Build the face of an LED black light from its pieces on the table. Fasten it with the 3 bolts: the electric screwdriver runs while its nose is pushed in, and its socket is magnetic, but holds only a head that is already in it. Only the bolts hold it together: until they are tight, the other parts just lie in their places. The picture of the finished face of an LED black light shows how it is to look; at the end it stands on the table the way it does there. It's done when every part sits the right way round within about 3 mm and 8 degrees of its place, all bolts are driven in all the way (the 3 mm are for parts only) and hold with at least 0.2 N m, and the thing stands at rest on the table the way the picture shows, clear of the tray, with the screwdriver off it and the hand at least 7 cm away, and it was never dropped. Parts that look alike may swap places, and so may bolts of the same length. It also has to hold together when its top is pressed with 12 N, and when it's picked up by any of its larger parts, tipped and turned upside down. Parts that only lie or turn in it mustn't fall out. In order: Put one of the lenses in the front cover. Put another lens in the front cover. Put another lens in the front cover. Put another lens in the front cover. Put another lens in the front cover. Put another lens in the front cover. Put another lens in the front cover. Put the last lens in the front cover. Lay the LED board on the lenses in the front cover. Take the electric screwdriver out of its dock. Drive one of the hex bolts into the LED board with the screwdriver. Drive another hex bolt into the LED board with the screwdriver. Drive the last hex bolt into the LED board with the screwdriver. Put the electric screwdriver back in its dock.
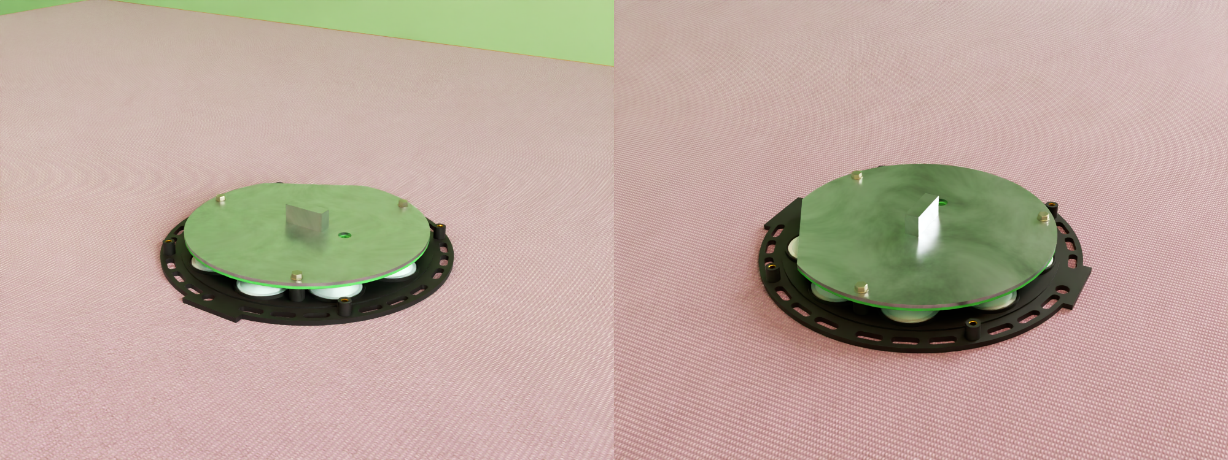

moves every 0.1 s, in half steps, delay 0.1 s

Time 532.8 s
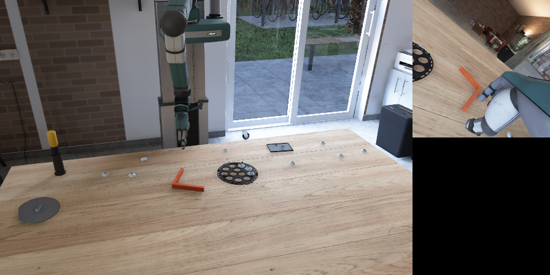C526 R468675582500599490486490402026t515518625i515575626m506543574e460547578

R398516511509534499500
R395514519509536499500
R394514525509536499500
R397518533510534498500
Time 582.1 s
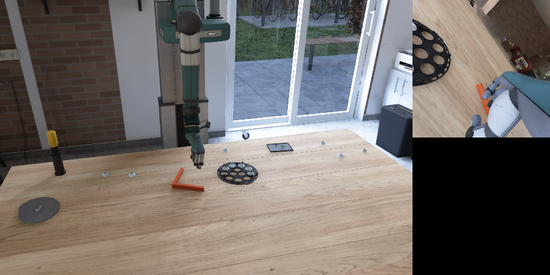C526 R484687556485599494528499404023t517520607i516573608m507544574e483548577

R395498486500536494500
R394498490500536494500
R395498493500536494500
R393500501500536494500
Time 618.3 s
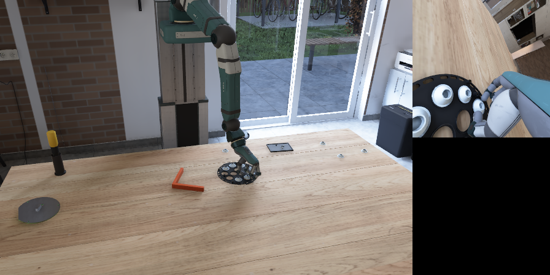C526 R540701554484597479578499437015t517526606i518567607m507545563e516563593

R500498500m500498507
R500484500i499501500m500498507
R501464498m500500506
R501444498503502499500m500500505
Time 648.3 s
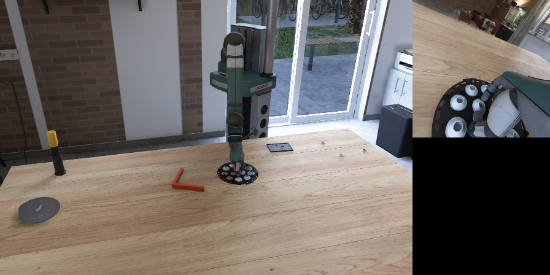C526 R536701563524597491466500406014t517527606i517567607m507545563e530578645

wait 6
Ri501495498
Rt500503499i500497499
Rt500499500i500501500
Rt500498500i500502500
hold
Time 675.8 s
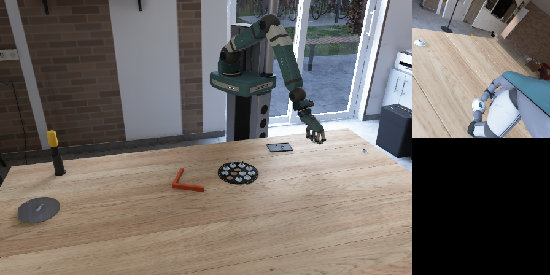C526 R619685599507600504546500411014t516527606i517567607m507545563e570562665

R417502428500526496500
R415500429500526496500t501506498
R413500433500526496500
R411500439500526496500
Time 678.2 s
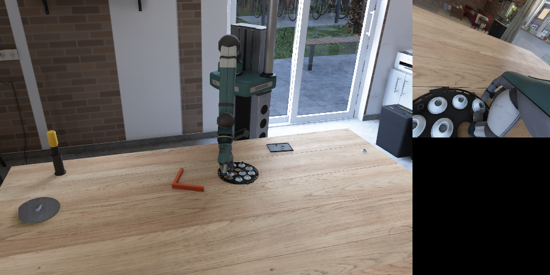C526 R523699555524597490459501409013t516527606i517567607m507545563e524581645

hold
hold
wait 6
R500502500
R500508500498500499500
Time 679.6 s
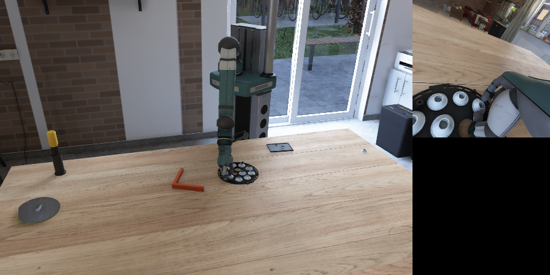C526 R522701555524597489459500409013t516527606i517567607m507545563e524583644

R497502503
R497500501
hold
hold
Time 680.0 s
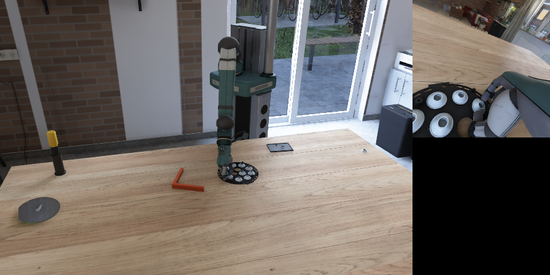C526 R522701555524597489458500409013t517527607i517567607m507545563e524583644

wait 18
Ri501495498
Rt500503499i500497499
Rt500499500i500501500
Rt500497500i500502500
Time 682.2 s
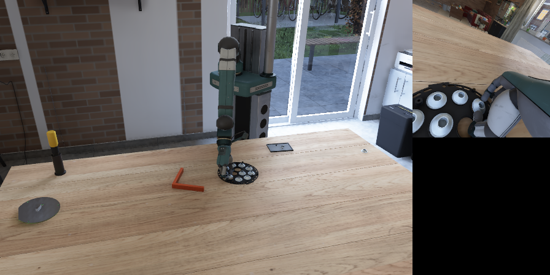C526 R522701555524597489458500409014t517527607i517567607m507545563e524583644

hold
Rm500499503
Rm500499507
R500488500m500498507
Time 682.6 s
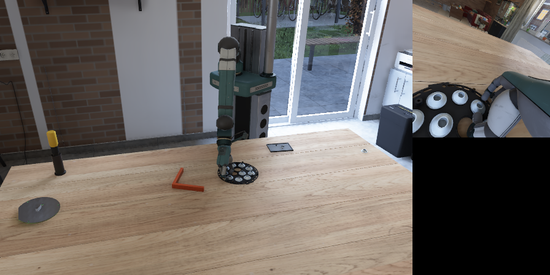C526 R522701555524597489458500409017t517525607i517569608m507544566e524583644

R500468500t500499500i499502500m500500506
R510448498500498500500t500496500i499505500m500500505
R528434495500494500500
R556444491501488503500
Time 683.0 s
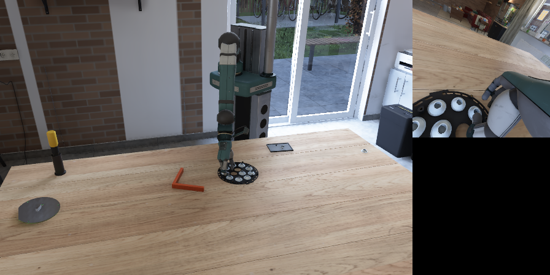C526 R525691555524597489460499408021t517522607i517573608m507543573e525576647

R583470489500482504500
R598488489500478504500
R604496490502476505500
R609498494502476505500
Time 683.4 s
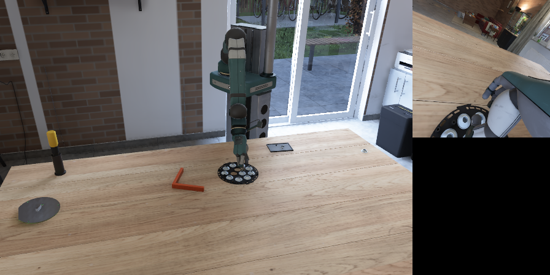C526 R544687552521597494475499403023t517521607i516574608m507543574e534575647

R611498499500476504500
R611500503500476504500
R610500507500478504500
R608498511498478504500
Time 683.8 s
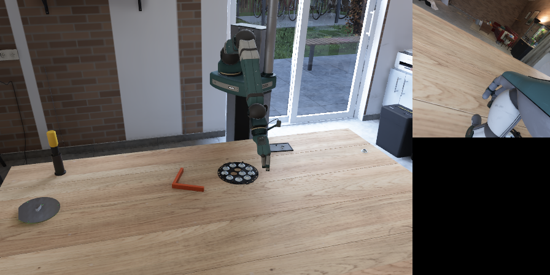C526 R564687553519598497491499400023t517521607i516574608m507543574e542576647

R609496513498478504500
R609498515500478504500
R609500515500478504500
R609502520500478504500
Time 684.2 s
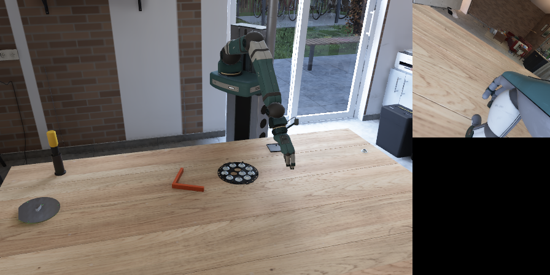C526 R590687556516599501510499401023t517521607i516574608m507543574e555579648

R610500527498478504500
R608498532498478504500
R605498533498478504500
R604498537498478504500
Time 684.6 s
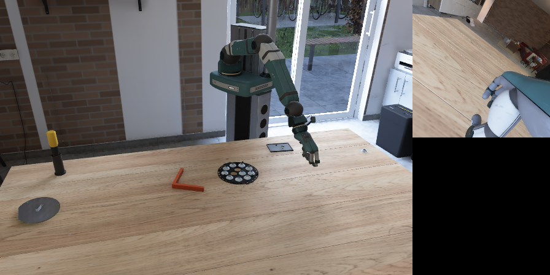C526 R613687562512599502527499404023t517521607i516574608m507543574e565582651

R604496542498478504500
R602496547498478504500
R598500550498478504500
R598502552498478504500
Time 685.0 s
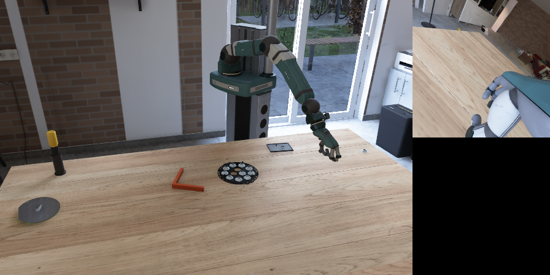C526 R634687571508600503543499410023t517521607i516574608m507543574e575585656

R595504553498478504500
R593502557498478504500
R593500558498478504500
R590498560497478503500
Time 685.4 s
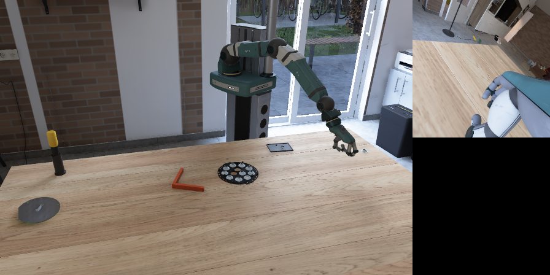C526 R654687583505600503558500418023t517521607i516574608m507543574e584589661

R589500561497480503500
R588500565497480501500
R585504571498478504500
R581506575498478504500
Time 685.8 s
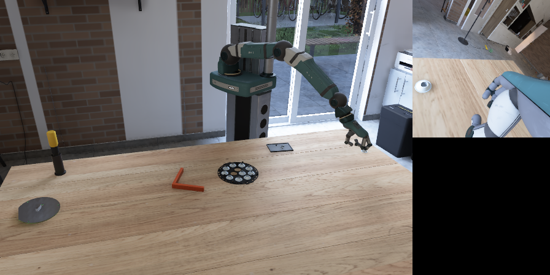C526 R673687596502600502570500429023t517521607i516574608m507543574e592593667

R576508578497480503500
R565524568497482501500
R547548552499486502500
R529556534500492500500
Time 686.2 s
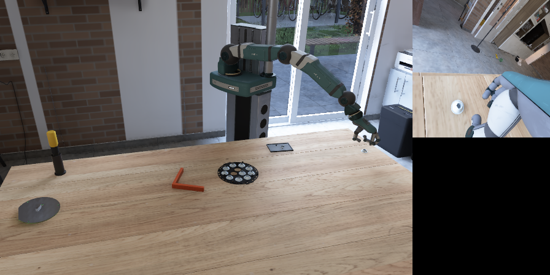C526 R686693610499600501579501439023t517521607i516574608m507543574e599601673

R513546514
R503528503
hold
hold
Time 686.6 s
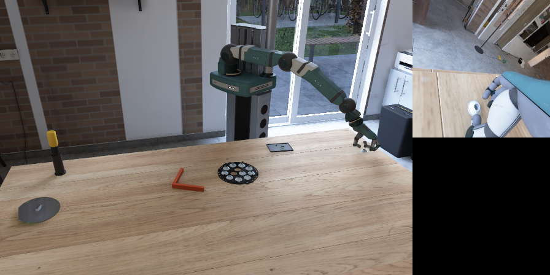C526 R688700612500600501580501440023t517521607i516574608m507543574e600607674

hold
hold
R500500500
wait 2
R500502500
R501510503
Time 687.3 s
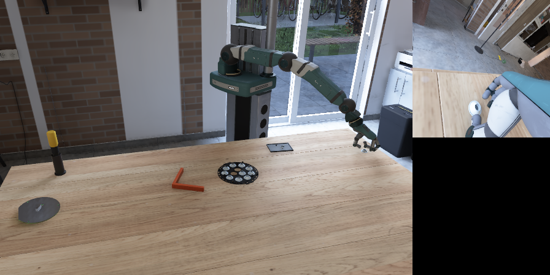C526 R688700612500600500580500440023t517521607i516574608m507543574e600608674

R501516503500498500500
R502514501
R500512500
R500506500500500500500
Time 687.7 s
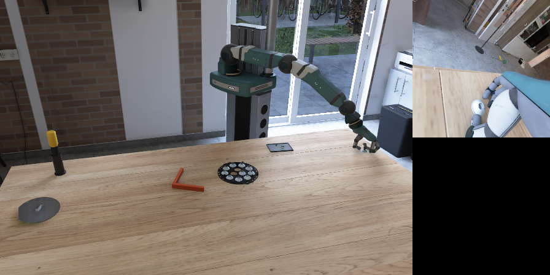C526 R688703612500600500580500440023t517521607i517573607m507543574e600611674

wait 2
Rt500501500
Rt500503499i500498500m500500499
Rt500505499i500496499m500500497
Rt501506499i501495499
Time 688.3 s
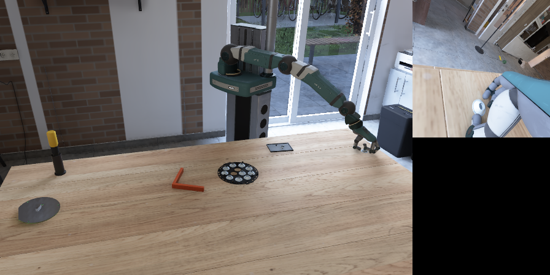C526 R688703612500600500580500440021t517522606i517572607m507543573e600611674

Rt500505499i500495499m500500497
Ri500497500m500500497
Rt500503500i500497500m500500497
R500498500t500503500m500500497
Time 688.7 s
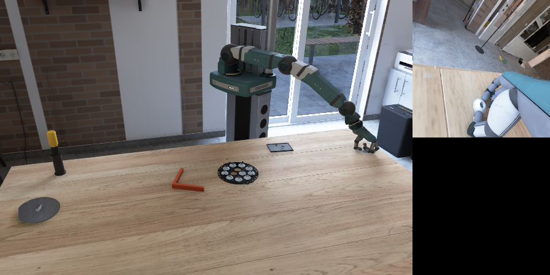C526 R688703612500600500580501440014t517527605i517568606m507543569e600611674

R500496500t501504500i501496500m500500497
R500492500t501505499m500500497
R498488499i501495499m500500497
R498482499t500506498
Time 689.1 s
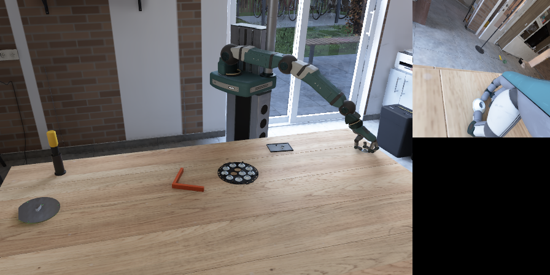C526 R688702612499600500580501440013t517528606i518567607m507543565e600610674

R500480500i500494498m500501498
R499480502
R499478502m500501499
R500484500m500501499
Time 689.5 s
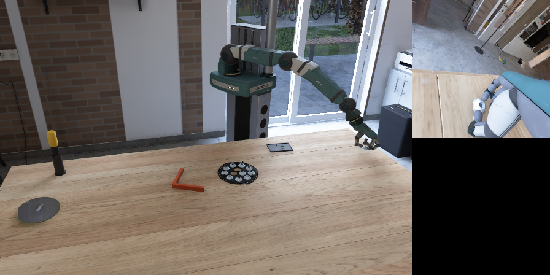C526 R688698612500600500580501440013t517528607i517567608m507544563e600605674

hold
hold
hold
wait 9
R497492501
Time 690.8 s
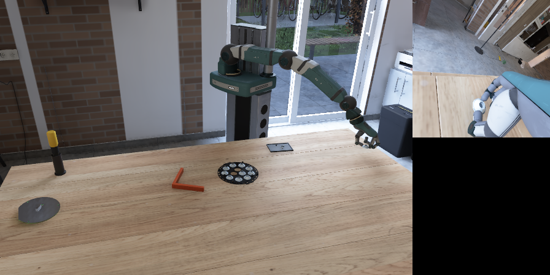C526 R688697612499600500580501440014t517528607i517567608m507545563e600605674

R494474498
R485456489500502500500
R470448474499504502500
R452456458497506501500
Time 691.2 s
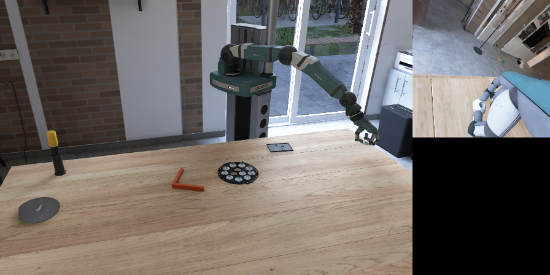C526 R685689610499600500579501439014t517528607i517567608m507545563e598596673

R437476443497508501500
R426492434497510503500
R419498434497510503500
R417498435497510503500
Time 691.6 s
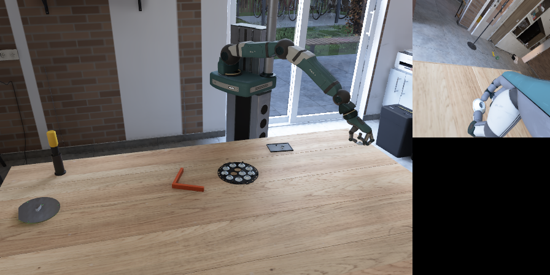C526 R670686596498600497575500434014t517528607i517567608m507545563e591590667

R413496438497510503500
R410498440497510503500
R404498444497510503500
R402498448497510503500
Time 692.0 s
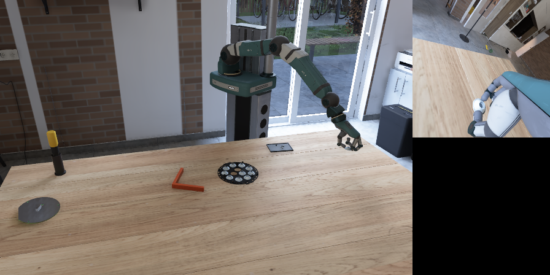C526 R651686584496600495570499428014t517528607i517567608m507545563e583585662

R404500449497510503500
R405500452497510503500
R402498454498510504500
R401496456498512504500
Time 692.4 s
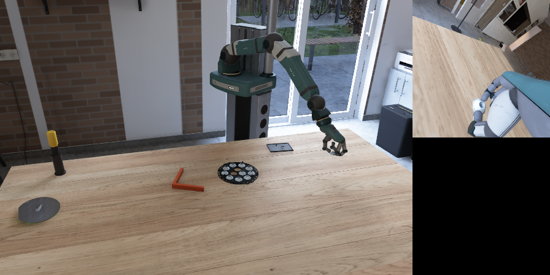C526 R630685574493600493564499423014t517528607i517567608m507545563e574580657

R398498459497512503500
R397500461496510505500
R397500465498510506500
R397500467498512504500i501494497
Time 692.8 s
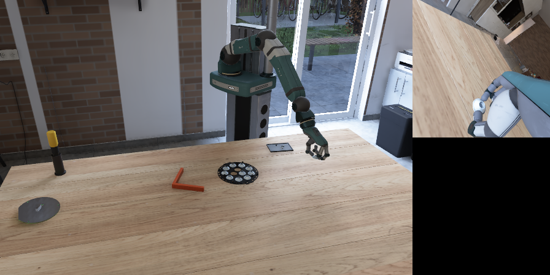C526 R609685566490599492557499418014t517528607i517567608m507545563e565577653

R394500473497512503500
R395500477496510505500
R392502483498510506500
R391502487498512506500i501494498
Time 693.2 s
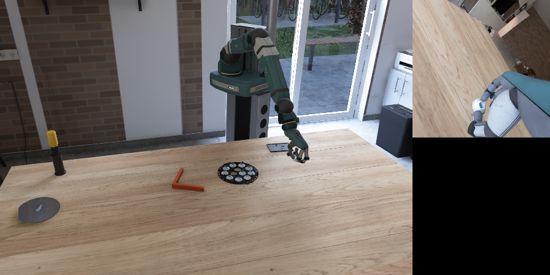C526 R586686561486599491550499414014t517528607i517567607m507545563e555574651

R391498491498512504500
R392498494498512506500
R391500495498512506500
R392502500500512506500
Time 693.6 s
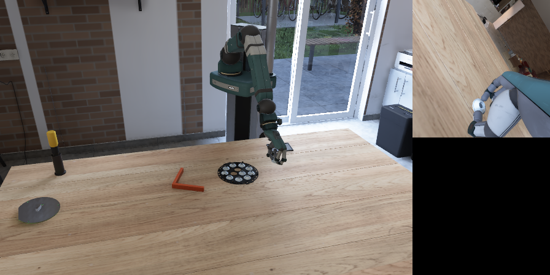C526 R566686559483598490543499410014t517528607i517567607m507545563e548572650

R392502504500512506500
R390500508498512506500
R390500510498512506500
R396510510500512506500
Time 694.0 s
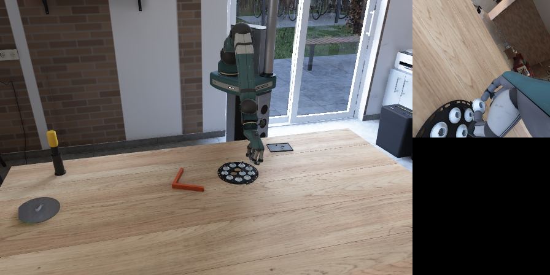C526 R540686561478597491534499406014t517528607i517567607m507545563e535568650

R412530513500510504500
R435546514500506504500
R465548507
R484544502499502502500
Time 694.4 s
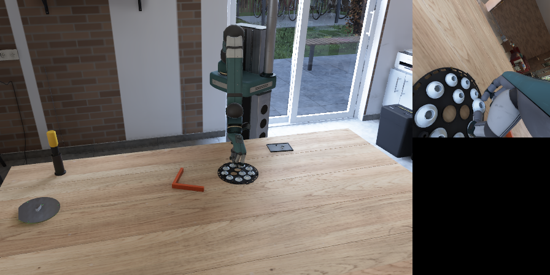C526 R527693563475597492530500405014t517528607i517567607m507545563e530571649

R495534502
R499524502
R500510500500500500500
R500502500
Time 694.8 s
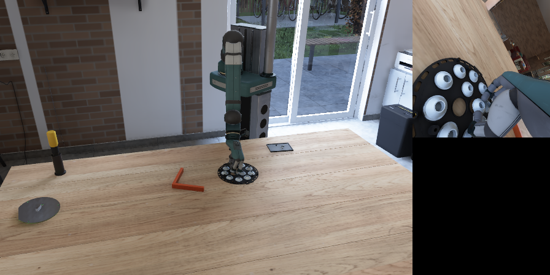C526 R526700563475597492529500404014t517528607i517567607m507545563e529576646

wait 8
R500502500
R502504501
R502504501
R504502502
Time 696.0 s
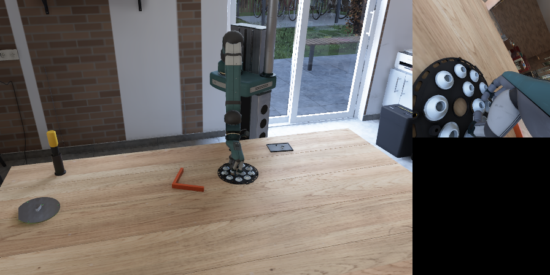C526 R526700563475597492529500404014t517528607i517567607m507545563e529577646

R504502502
R504504502
R504504502500500500500
hold
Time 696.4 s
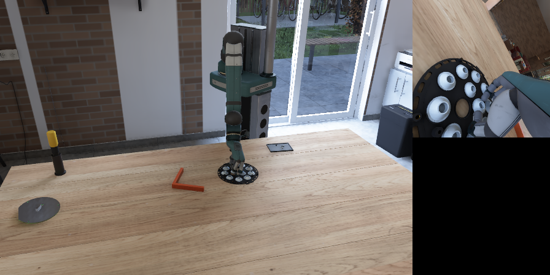C526 R527701564475597492529500404014t517528607i517567607m507545563e529577646

hold
hold
hold
hold
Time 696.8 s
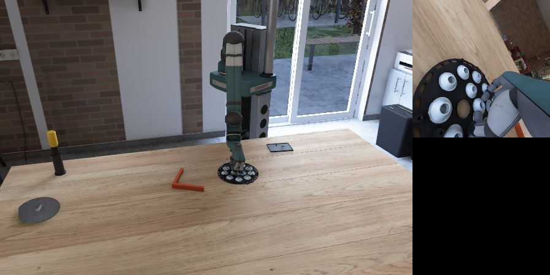C526 R527701564476597492529500404013t517528607i517567607m507545563e529578646

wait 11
R496500498
R494500498
hold
hold
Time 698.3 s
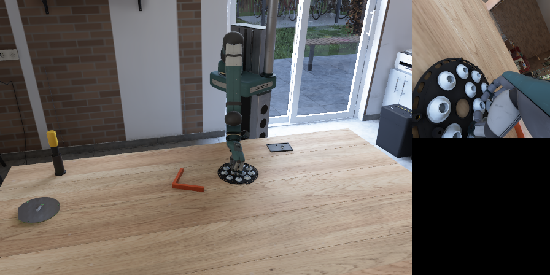C526 R526701563475597492529500404013t517528607i517567607m507545563e529578645

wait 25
Rt500505498
hold
hold
hold
hold
hold
hold
hold
hold
hold
hold
hold
hold
hold
hold
hold
hold
hold
hold
Rt500504498i501496498
Rt500501500i500499500
Rt500498500i500502500
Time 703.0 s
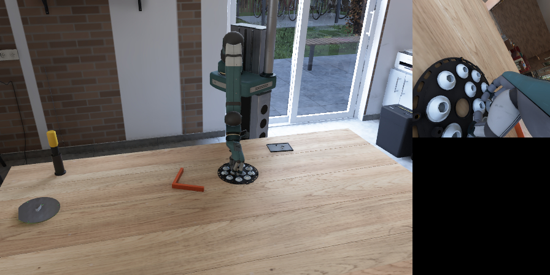C526 R526701563475597492529500404014t517527607i517567607m507545563e529578645

hold
Rt500498500
Rt500498500m500499505
R500492500m500499506
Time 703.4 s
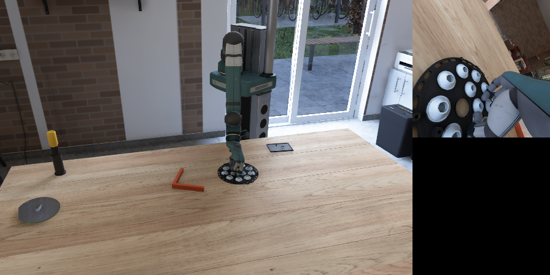C526 R526701563475597492529500404016t517526607i517568607m507545563e529578645

R499472502m500500506
R499456502m500500506
R500454500m500500505
R500464500m499499504
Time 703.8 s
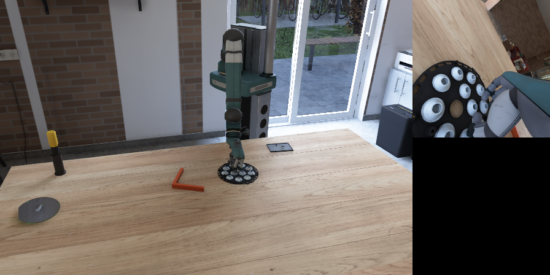C526 R526694564475597492529499404017t517524607i517569607m507544571e529572648

R500480500
Rm500500501
hold
hold
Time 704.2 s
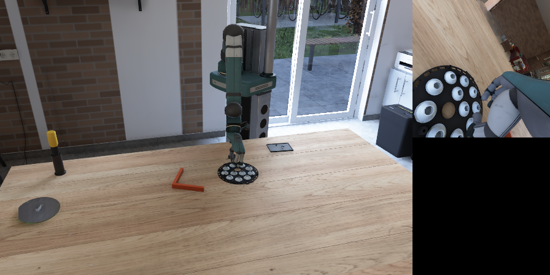C526 R526691564475597492529500404017t517524607i517569607m506544574e529570649

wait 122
R499492502
R500484500
R500482500
R500484500
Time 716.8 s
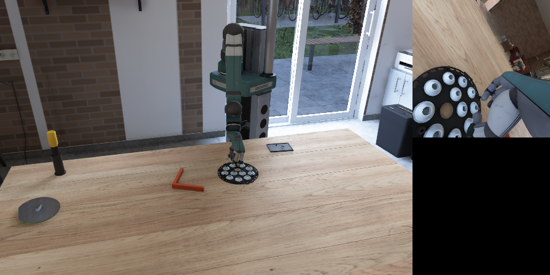C526 R526689563475597492529499404017t517524607i517569607m506544574e529569650

R500490500
hold
hold
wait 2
B501500499
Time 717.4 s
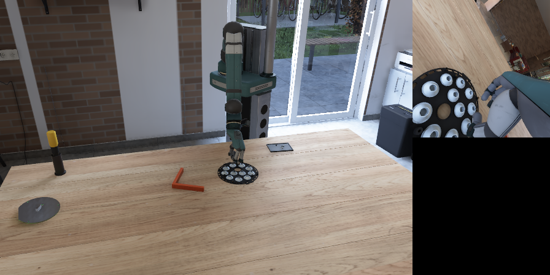C526 R526687563475597492529500404017t517524607i517569607m506544574e529568650

R493500501 B505500492
R476500501500504500500 B513500480
R451500503500508500500 B523499465
R434502507500510500500 B533499451
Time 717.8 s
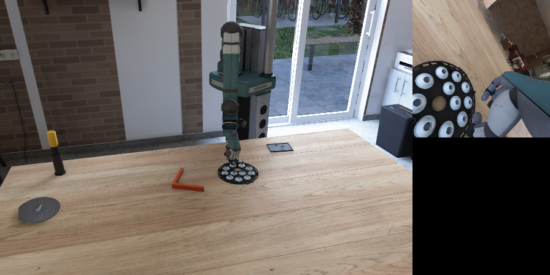C526 R518687563475596493526500403017t517524607i517569607m506544574e524568649

R432502513500512500500 B540498441
R440500514500512500500 B544497433
R451498514500510500500 B547497428
R464500513500506500500 B549497428
